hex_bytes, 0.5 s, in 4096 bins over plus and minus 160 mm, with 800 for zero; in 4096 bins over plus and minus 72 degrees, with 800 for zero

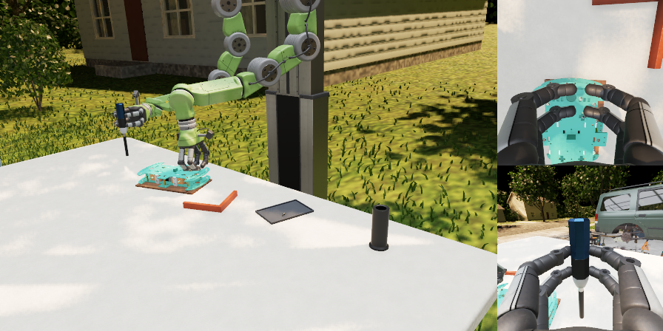R -488 329 1514, -25 -1 -97, -97 -1 25, 21, tips 18 -18 145, 18 19 144, -18 19 145, -18 -18 144. L -206 482 1349, 10 99 -5, -42 0 -91, 10, tips 18 14 131, 18 -12 130, -18 -13 131, -18 13 131. Base. Camera 550, -2 33 94, 100 5 0

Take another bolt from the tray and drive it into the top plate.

8008007FF800800800F428008008008008008008008008008008008007F7805804800800800E64800800800800800800800800800800800800800800800
